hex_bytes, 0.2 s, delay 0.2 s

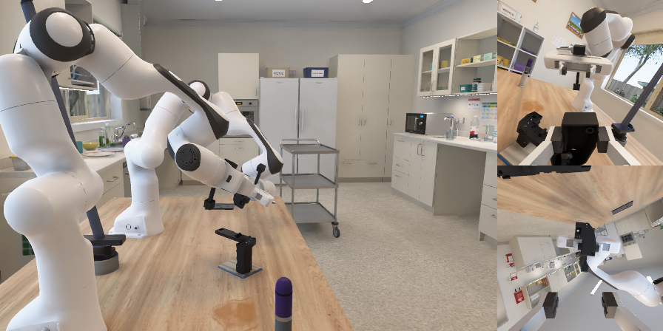R -54 238 1124, 35 40 85, -82 -30 48, 50. L -22 297 1260, -38 -22 -90, -80 -41 44, 35. Camera 524, 0 16 99, 100 0 0

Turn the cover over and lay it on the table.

8077F090A7F07FB8336168137E08E57F783D7D4A6A
